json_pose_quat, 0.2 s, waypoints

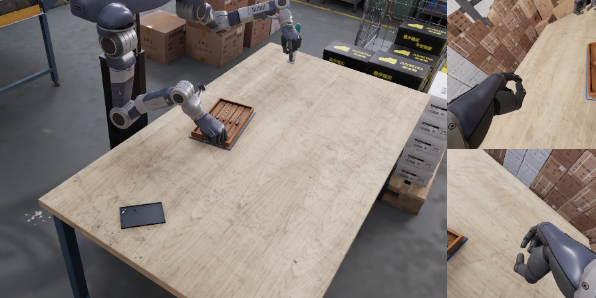R 435 -109 138, -2 12 -99, 98 19 1, 4, tips 17 33 107, 18 61 108, 7 44 75, -10 40 66, -21 39 60. L 416 506 252, 19 -15 -97, -75 62 -24, 0, tips 33 -78 94, 29 -110 121, 6 -41 64, -10 -38 58, -22 -38 55. Base. Camera 1098 -1188 1115, -39 68 -62, 84 54 7
{"right": {"position": [0.435, -0.109, 0.138], "rotation": [0.046, -0.636, -0.769, -0.043], "gripper": 0.004, "thumb": [0.017, 0.033, 0.107], "index": [0.018, 0.061, 0.108], "middle": [0.007, 0.044, 0.075], "ring": [-0.010, 0.040, 0.066], "little": [-0.021, 0.039, 0.060]}, "left": {"position": [0.416, 0.506, 0.252], "rotation": [0.053, -0.424, 0.897, -0.111], "gripper": 0.000, "thumb": [0.033, -0.078, 0.094], "index": [0.029, -0.110, 0.121], "middle": [0.006, -0.041, 0.064], "ring": [-0.010, -0.038, 0.058], "little": [-0.022, -0.038, 0.055]}, "base": [0.000, 0.000, 0.000]}

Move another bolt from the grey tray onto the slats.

{"right": {"position": [0.441, -0.202, 0.138], "rotation": [0.045, -0.637, -0.769, -0.039], "thumb": [0.017, 0.033, 0.106], "index": [0.017, 0.060, 0.108], "middle": [0.007, 0.044, 0.074], "little": [-0.021, 0.039, 0.059]}, "left": {"rotation": [0.051, -0.424, 0.898, -0.107], "middle": [0.006, -0.040, 0.065], "ring": [-0.010, -0.038, 0.059], "little": [-0.021, -0.038, 0.055]}, "base": [0.001, 0.001, 0.000]}
